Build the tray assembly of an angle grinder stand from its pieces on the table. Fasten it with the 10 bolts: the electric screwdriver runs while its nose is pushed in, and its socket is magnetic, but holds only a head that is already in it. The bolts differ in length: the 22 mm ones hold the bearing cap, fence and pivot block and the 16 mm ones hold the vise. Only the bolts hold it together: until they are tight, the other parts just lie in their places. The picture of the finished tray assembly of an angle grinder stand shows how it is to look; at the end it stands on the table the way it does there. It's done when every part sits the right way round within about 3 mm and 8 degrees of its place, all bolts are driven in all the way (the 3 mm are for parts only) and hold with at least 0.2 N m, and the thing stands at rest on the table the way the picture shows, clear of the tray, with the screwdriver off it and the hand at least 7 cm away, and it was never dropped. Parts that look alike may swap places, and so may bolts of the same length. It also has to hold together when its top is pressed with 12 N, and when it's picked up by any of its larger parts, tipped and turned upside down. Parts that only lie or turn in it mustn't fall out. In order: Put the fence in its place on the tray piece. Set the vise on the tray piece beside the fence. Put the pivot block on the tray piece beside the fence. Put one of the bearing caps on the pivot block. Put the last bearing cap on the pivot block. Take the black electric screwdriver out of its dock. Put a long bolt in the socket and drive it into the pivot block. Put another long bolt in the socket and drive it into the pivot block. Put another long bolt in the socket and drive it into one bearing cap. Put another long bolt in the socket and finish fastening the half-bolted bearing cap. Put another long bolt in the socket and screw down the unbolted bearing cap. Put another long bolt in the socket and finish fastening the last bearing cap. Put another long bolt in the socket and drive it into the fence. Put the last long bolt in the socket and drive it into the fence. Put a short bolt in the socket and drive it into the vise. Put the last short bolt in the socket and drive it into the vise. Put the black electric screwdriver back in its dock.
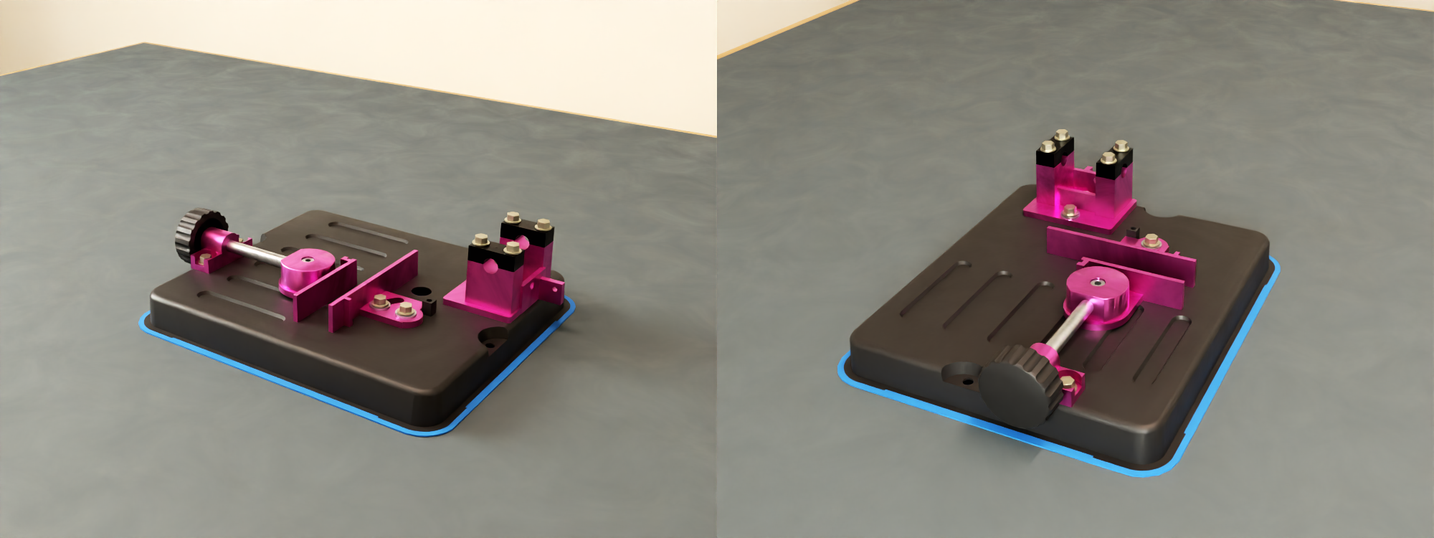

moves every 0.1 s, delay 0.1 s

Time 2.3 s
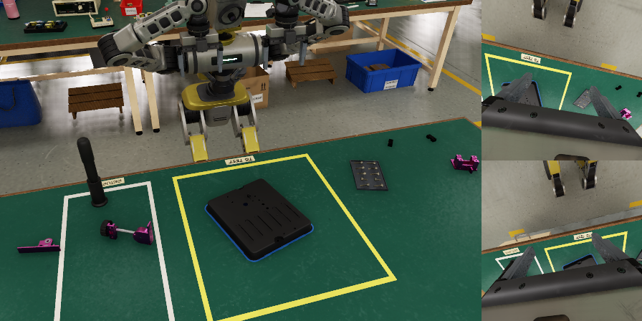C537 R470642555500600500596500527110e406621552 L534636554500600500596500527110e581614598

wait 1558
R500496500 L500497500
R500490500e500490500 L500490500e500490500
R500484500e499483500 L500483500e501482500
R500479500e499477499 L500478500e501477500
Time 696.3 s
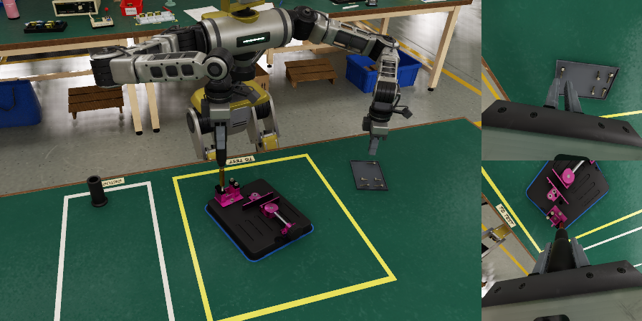C537 R487653472499600500506500400035e419610491 L608698524501600500483500401012e625639593

R499503500
R500503500
R500502500
R500502500
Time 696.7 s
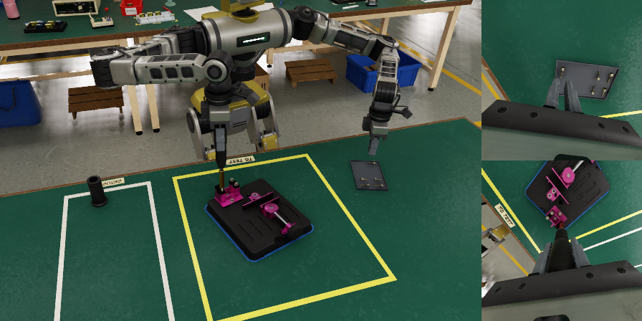C537 R487654472499600500506500400035e419610491 L608698524501600500483500401012e625639593

hold
R500501500
hold
hold
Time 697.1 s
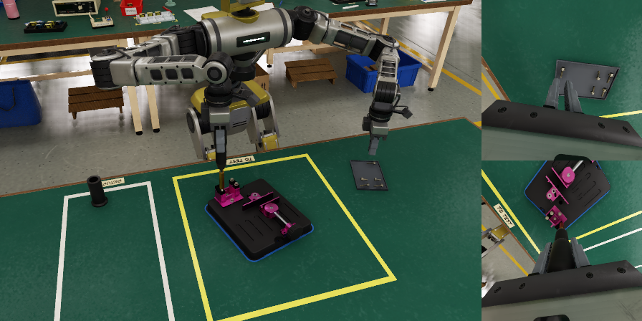C537 R487655471499600500506500400035e419611491 L608698524501600500483500401012e625639593

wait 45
R500500500 L501504500
R500502500 L501509500e500499499
R500504500 L501514500
R500505500 L501517499
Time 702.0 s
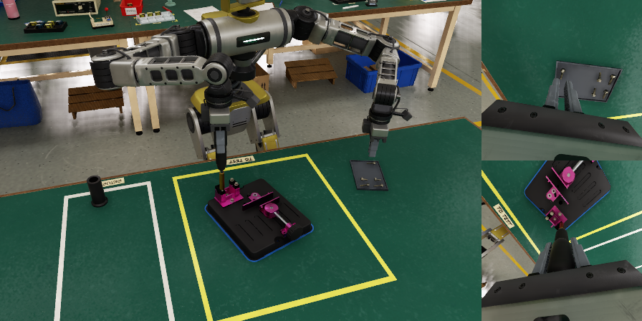C537 R487656471500600500506500400035e419611491 L608701523501600500483500401012e625639593

R500506500 L501518500
R500506500 L501515500
R500506500 L501511500
L500508499
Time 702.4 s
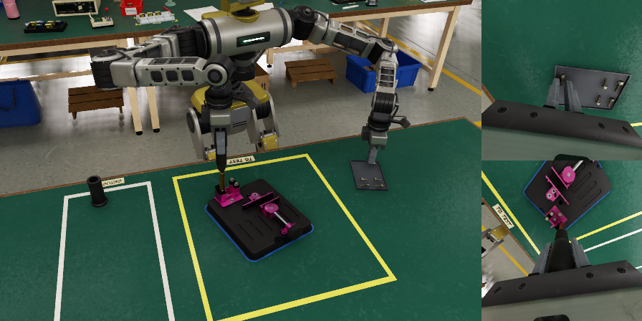C537 R487657472499600500506500400035e419611491 L608708524501600500483500401012e624641593

L499504497
R500505500 L499501494
L500499494
L500500497
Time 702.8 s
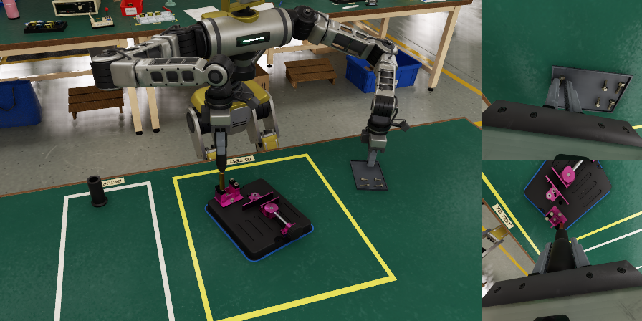C537 R487657472499600500506500400035e419611491 L608709522501600500483500401012e624642591

R500505500 L500501499
L499503500
R500505500 L500503500
L500503500
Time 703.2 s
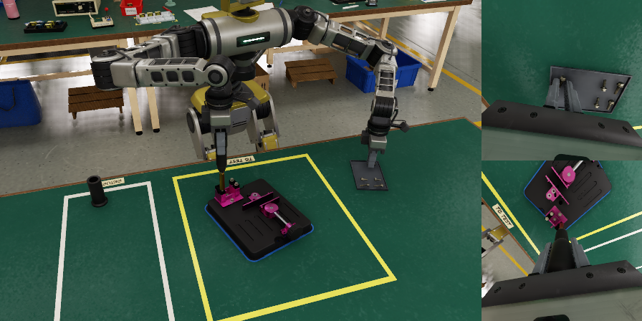C537 R487657472499600500506500400035e419611491 L608710522501600500483500401012e624642591

R500505500
hold
R500505500 L500501500501500500488
hold
